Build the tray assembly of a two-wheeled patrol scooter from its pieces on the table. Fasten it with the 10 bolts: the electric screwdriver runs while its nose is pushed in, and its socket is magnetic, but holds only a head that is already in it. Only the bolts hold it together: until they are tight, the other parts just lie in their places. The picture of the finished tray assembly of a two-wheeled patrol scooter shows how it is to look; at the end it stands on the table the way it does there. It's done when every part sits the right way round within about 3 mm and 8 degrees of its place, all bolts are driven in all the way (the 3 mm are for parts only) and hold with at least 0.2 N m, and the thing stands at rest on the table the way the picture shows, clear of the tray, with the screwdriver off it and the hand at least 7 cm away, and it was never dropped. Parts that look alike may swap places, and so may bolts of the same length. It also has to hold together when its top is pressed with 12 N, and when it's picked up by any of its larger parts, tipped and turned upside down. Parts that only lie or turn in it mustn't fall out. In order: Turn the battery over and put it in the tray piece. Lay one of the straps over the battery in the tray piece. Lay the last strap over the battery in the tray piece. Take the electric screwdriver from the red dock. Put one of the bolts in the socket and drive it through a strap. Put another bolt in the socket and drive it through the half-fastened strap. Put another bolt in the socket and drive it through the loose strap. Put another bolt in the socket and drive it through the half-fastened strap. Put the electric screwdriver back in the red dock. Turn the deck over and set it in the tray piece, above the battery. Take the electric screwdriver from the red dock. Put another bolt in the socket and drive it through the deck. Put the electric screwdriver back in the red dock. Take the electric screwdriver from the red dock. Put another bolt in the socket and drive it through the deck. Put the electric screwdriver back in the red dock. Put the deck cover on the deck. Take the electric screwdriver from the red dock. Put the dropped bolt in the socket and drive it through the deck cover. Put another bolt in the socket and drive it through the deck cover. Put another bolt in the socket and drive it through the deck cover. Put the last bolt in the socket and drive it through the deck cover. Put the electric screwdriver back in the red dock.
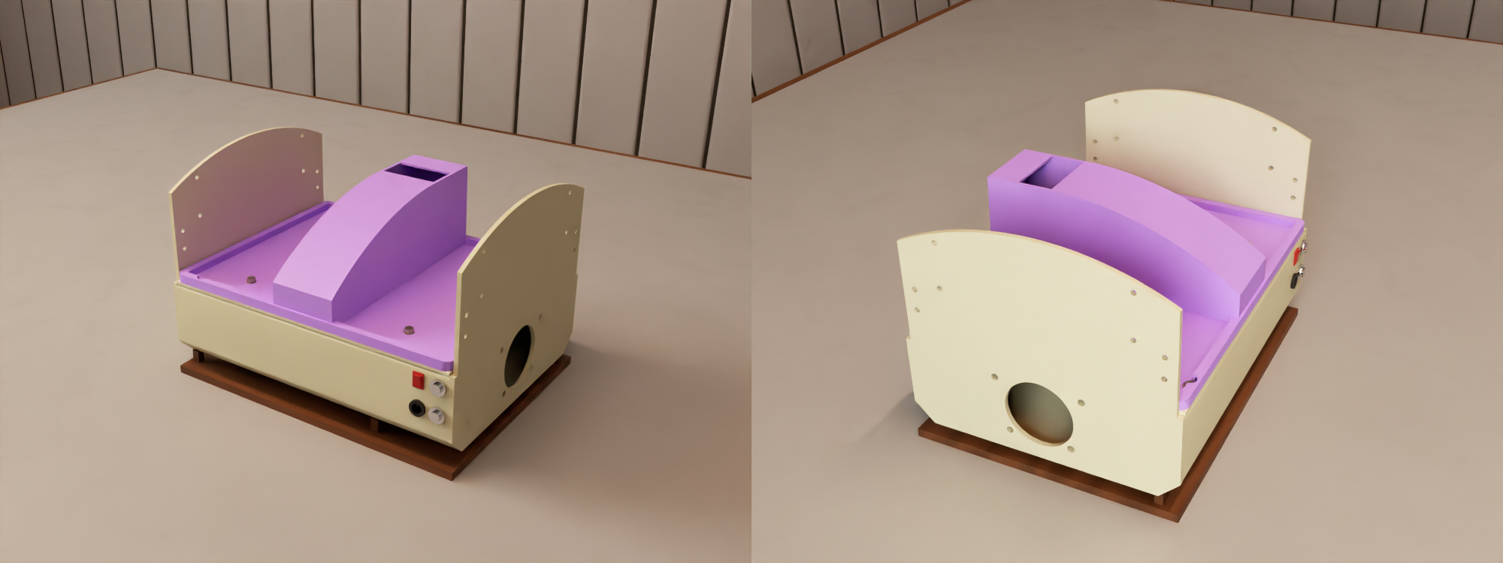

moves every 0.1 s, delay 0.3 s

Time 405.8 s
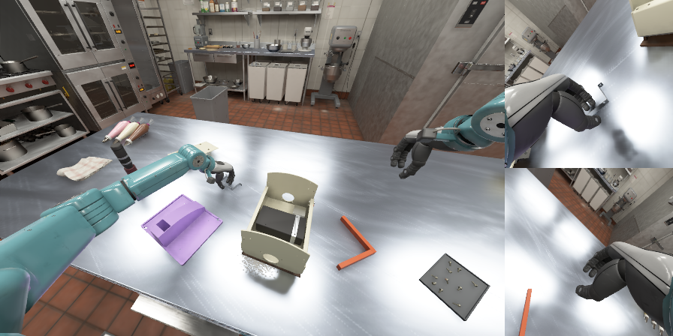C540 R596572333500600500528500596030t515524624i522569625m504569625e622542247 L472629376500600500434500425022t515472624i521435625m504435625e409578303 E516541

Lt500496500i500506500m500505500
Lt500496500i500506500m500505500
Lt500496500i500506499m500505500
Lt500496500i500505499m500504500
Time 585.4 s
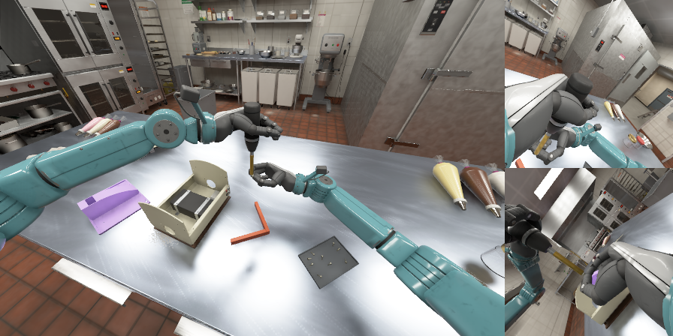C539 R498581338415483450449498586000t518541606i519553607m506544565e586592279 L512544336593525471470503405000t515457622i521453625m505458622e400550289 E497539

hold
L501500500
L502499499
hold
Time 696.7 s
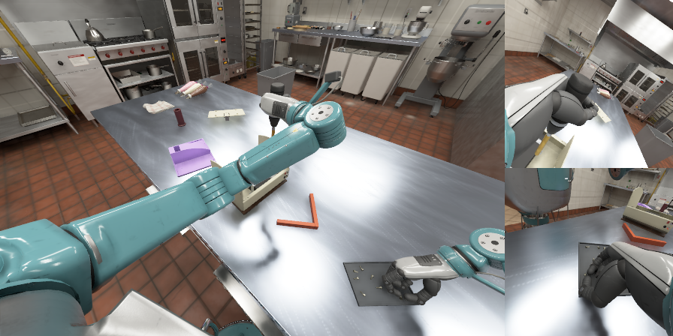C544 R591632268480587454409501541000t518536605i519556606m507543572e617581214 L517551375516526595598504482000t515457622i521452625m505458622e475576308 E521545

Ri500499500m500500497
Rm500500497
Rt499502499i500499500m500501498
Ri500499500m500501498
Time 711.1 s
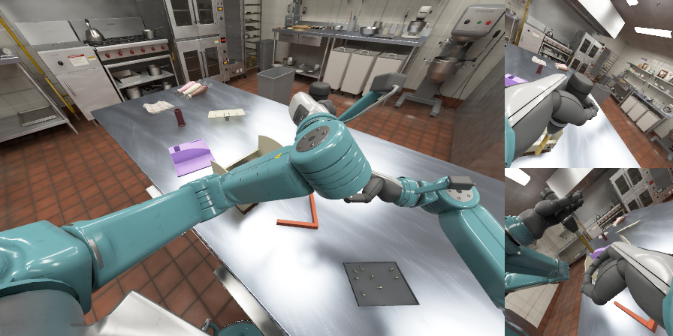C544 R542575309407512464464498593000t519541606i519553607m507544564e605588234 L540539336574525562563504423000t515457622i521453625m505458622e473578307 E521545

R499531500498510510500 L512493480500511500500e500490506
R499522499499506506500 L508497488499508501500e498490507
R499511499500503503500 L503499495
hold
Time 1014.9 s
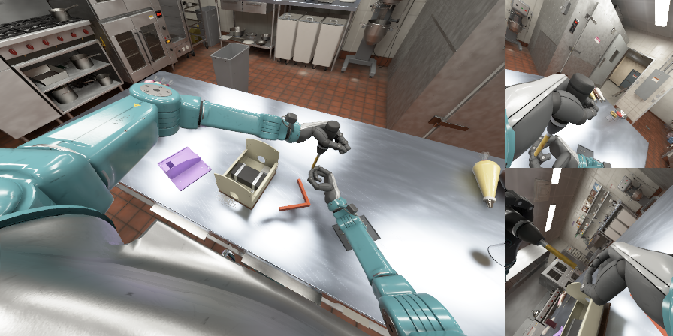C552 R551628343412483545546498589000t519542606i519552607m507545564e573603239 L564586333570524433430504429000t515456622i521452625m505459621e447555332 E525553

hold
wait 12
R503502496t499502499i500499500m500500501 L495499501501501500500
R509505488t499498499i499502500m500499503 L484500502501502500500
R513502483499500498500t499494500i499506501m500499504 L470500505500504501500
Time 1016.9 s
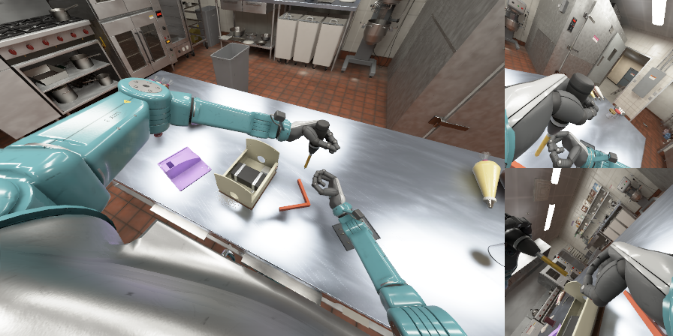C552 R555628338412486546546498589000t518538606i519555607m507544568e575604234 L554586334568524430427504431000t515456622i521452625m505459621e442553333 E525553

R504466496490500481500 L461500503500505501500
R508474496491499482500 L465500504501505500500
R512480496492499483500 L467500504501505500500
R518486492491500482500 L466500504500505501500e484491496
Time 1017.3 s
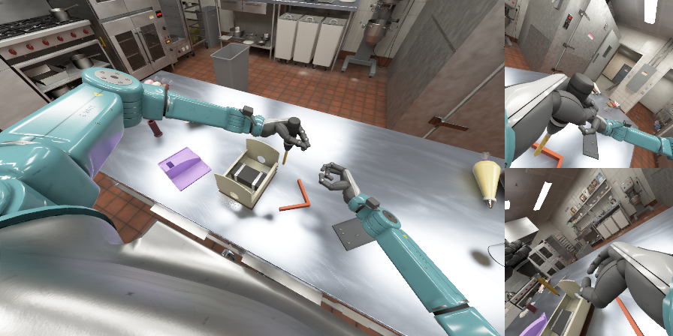C552 R556617335412515545545498589002t518534606i518560608m506543574e595598223 L535586337562524425423504437000t515456622i521452625m505459621e429548332 E525553

R524491488490500480500e533425514 L463499503500505501500
R531495485489499479500 L461499504500505500500
R535499482487499477500e514429509 L458500504500506500500
R539501481487499474500 L454500506501506500500
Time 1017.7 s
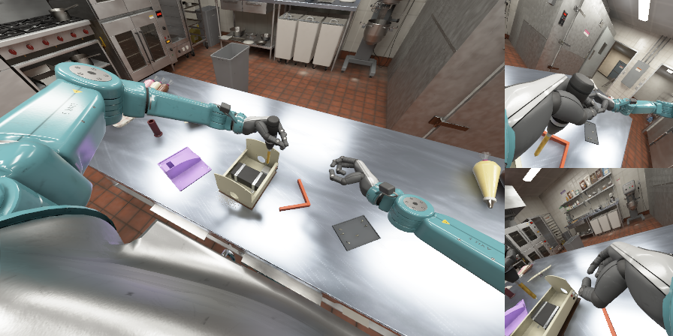C552 R563610332420543542545498589002t518534606i518560608m506543574e617571228 L520586338557524422419504442000t515456622i521452625m505459621e421545330 E525553

R539503481486499473500e499437510 L451499506501506500500
R539504482486499472500e493445511 L451501506500506501500
R538506483485499472500e490455513 L460509505500506501500e494502497
R538507484486499472500e489465513 L473521502
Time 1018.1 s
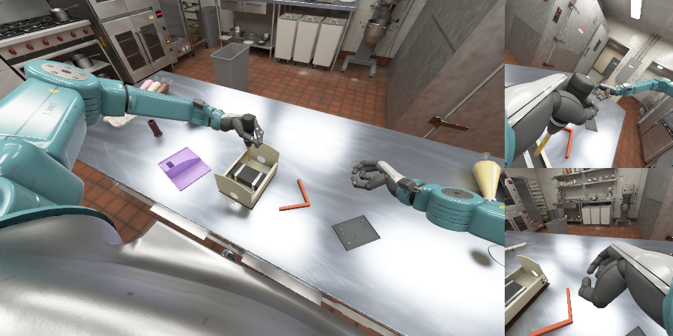C552 R579610324440574531545498589002t518534606i518560608m506543574e624541232 L501587340551524418414505448000t515456622i521452625m505459621e412543327 E525553

R537511483485499473500e491479510 L487536500
R533506486487498475500 L497539501501501500500e518522506
R525506488490498480500e496496506 L501545500
R517503493493499486500 L501545500e526530505
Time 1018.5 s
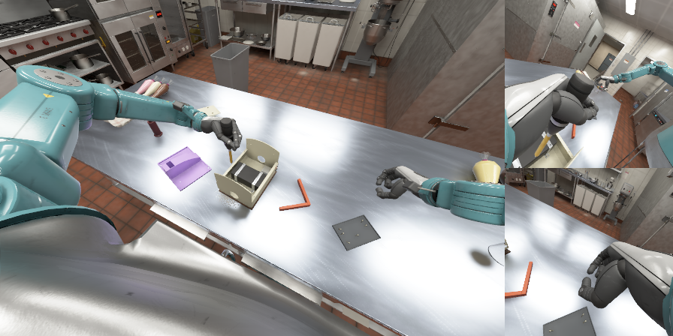C552 R598614316474596514545499589002t518534606i518560608m506543574e621523235 L486592341546524415412504453000t515456622i521452625m505459621e408544324 E525553

R508503496496499493500e500502502 L500544500
L500535500
L500530498
L500521500
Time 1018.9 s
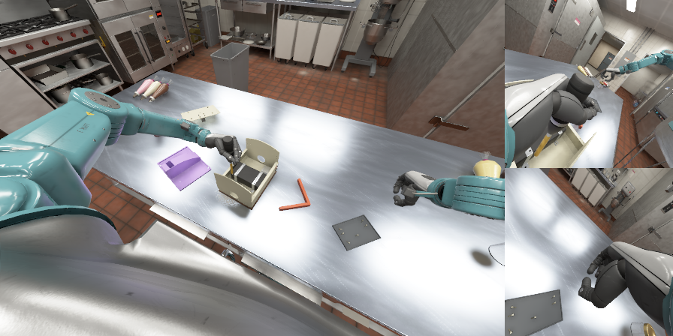C552 R609616311499600500544500590002t518534606i518560608m506543574e620520237 L485612342545524414411505454000t515456622i521452625m505459621e416556326 E525553

L500510501
L500503500
hold
hold
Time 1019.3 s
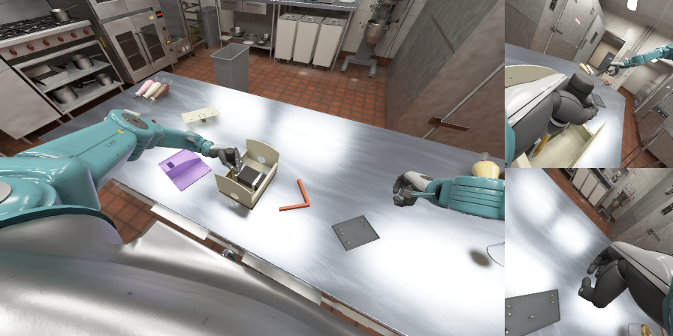C552 R609617311500600500543500590002t518534606i518560608m506543574e620521237 L485624342545524414411505454000t515456622i521452625m505459621e425567325 E525553

hold
hold
hold
hold
hold
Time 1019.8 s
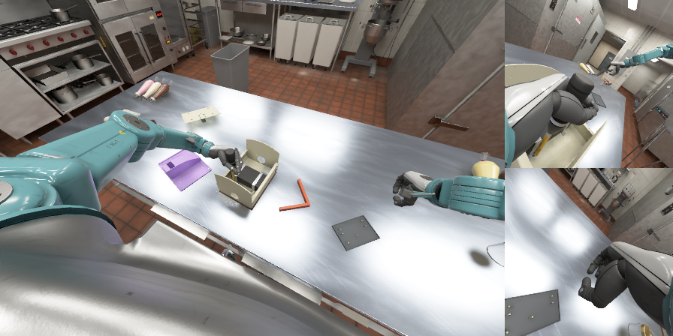C552 R609617311500600500543500590002t518534606i518560608m506543574e620521238 L486624342545524414411505454000t515456622i521452625m505459621e426568325 E525553

hold
hold
hold
hold
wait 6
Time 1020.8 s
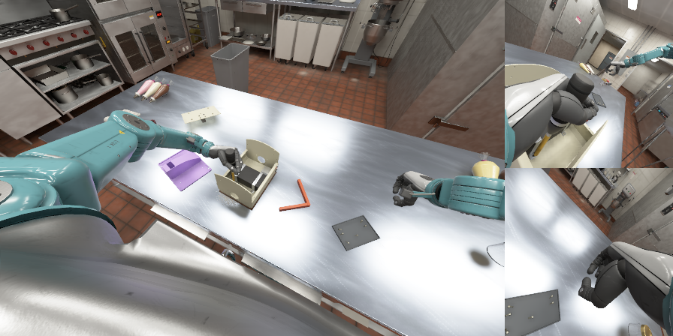C552 R609617311500600500543500590002t518534606i518560608m506543574e620521238 L486624342545524414411505454000t515456622i521452625m505459621e426568325 E525553

hold
hold
hold
hold
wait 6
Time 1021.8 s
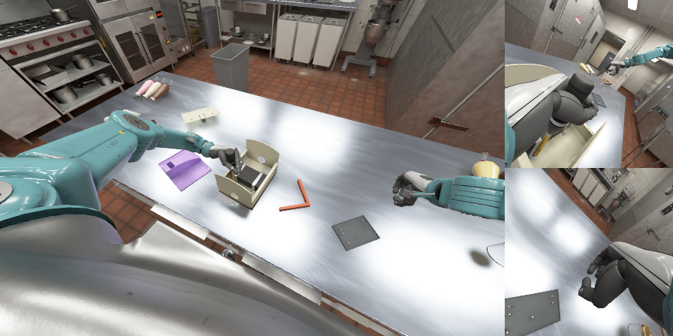C552 R609617311500600500543500590002t518534606i518560608m506543574e620521238 L486624342545524414411505454000t515456622i521452625m505459621e426568325 E525553

hold
hold
hold
hold
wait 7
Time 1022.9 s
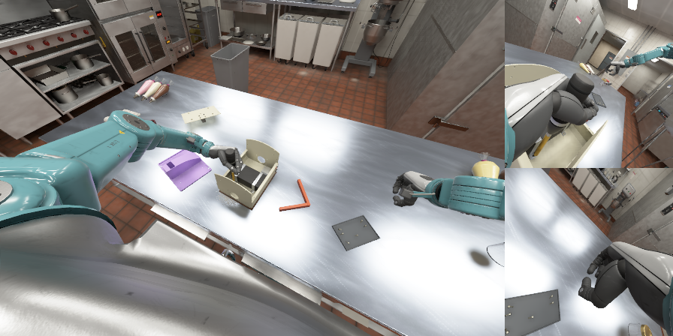C552 R609617311500600500543500590002t518534606i518560608m506543574e620521238 L486624342545524414411505454000t515456622i521452625m505459621e426568325 E525553

hold
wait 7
Li496535476
hold
hold
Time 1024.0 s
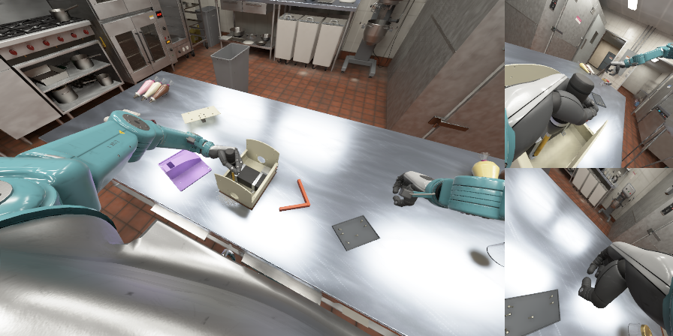C552 R609617311500600500543500590002t518534606i518560608m506543574e620521238 L486624342545524414411505454000t515456622i521452625m505459621e426568325 E525553

hold
hold
hold
hold
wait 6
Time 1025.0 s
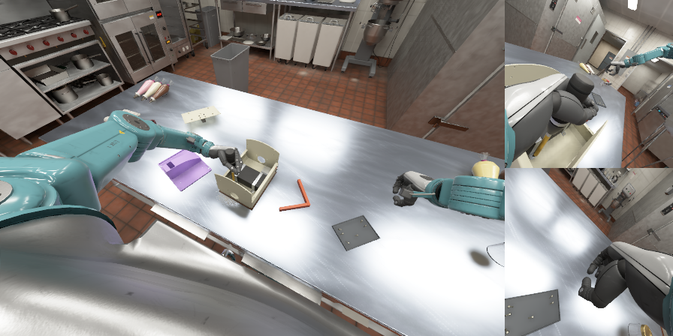C552 R609617311500600500543500590002t518534606i518560608m506543574e620521238 L486624342545524414411505454000t515456622i521452625m505459621e426568325 E525553

hold
hold
hold
hold
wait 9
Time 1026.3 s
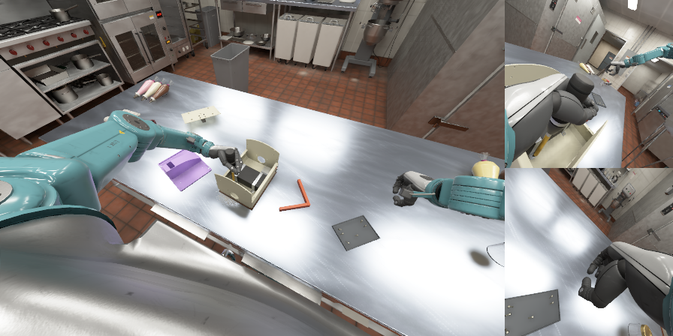C552 R609617311500600500543500590002t518534606i518560608m506543574e620521238 L486624342545524414411505454000t515456622i521452625m505459621e426568325 E525553

hold
hold
hold
hold
hold
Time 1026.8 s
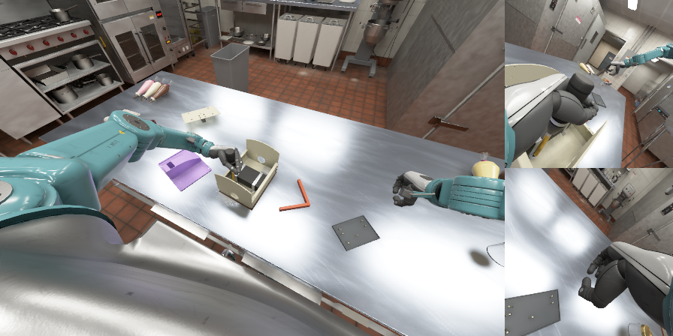C552 R609617311500600500543500590002t518534606i518560608m506543574e620521238 L486624342545524414411505454000t515456622i521452625m505459621e426568325 E525553

hold
hold
hold
hold
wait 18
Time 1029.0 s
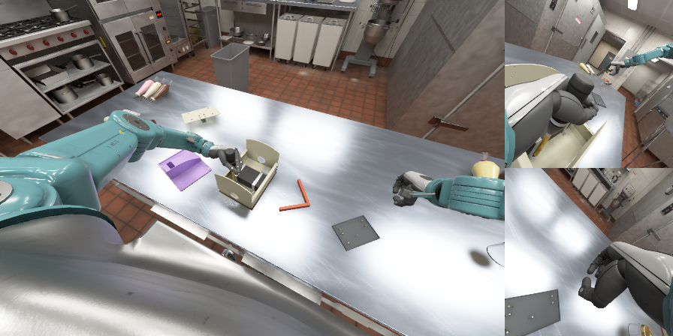C552 R609617311500600500543500590002t518534606i518560608m506543574e620521238 L486624342545524414411505454000t515456622i521452625m505459621e426568325 E525553

hold
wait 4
L500501501
L501503502500500499500
L502504503
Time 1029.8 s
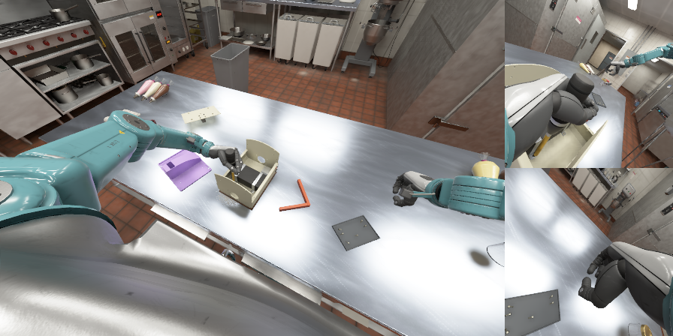C552 R609617311500600500543500590002t518534606i518560608m506543574e620521238 L486624342545524414411505454000t515456622i521452625m505459621e426568325 E525553

L502505502
L501505501500500500500
L500503501
L500501501
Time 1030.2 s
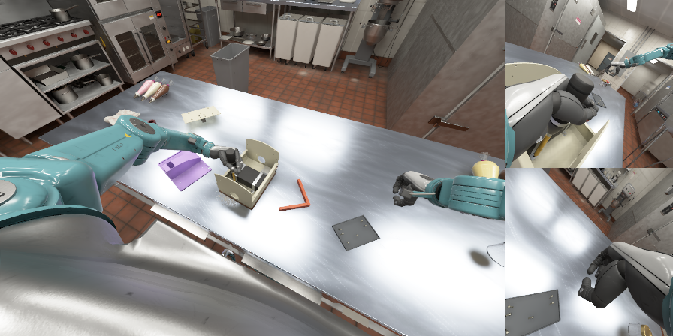C552 R609617311500600500543500590002t518534606i518560608m506543574e620521238 L486626343546523414411505454000t515456622i521452625m505459621e428570325 E525553

L501501500
hold
L500501500
L500502500t513470483
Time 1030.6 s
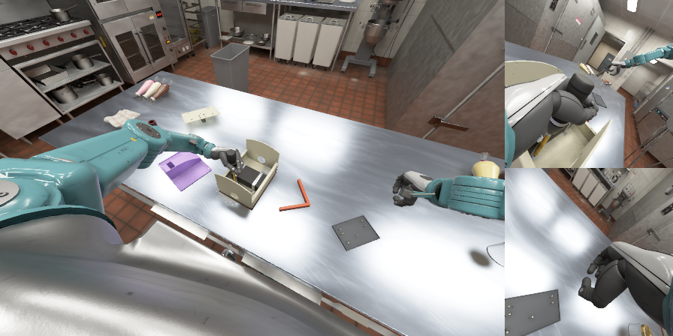C552 R609617311500600500543500590002t518534606i518560608m506543574e620521238 L486627343546523414411505454000t515456622i521452625m505459621e431573324 E525553

hold
L500501500
L500501501
L500502501
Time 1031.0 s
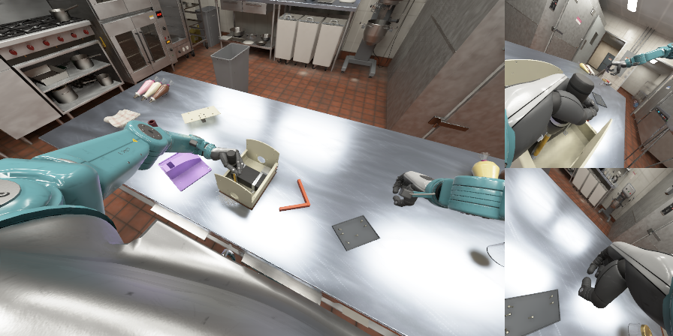C552 R609617311500600500543500590002t518534606i518560608m506543574e620521238 L486628343546523414411505454000t515456622i521452625m505459621e431573324 E525553

L500503500
L500503499
L500499500
hold
